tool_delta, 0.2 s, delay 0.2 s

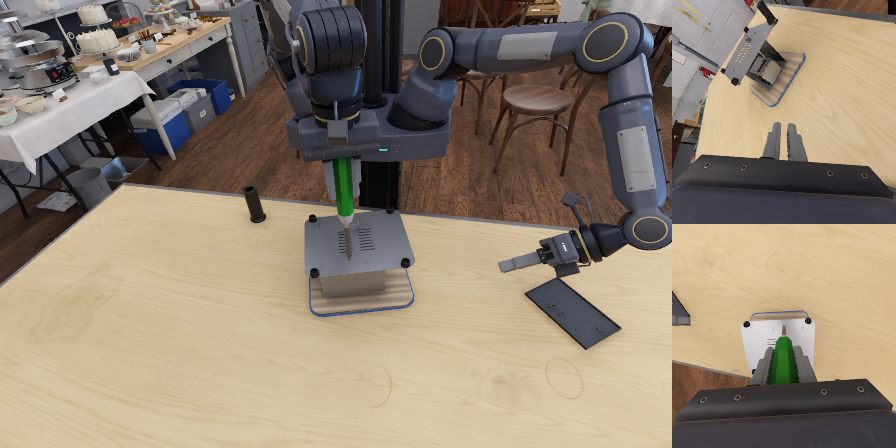R -16 335 462, 0 100 0, -99 0 -10, 27. L 296 553 465, -83 53 16, 53 69 50, 9. Camera 657, -6 66 75, 100 8 0

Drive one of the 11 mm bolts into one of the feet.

R507565502500500500473 L473520475473481552501
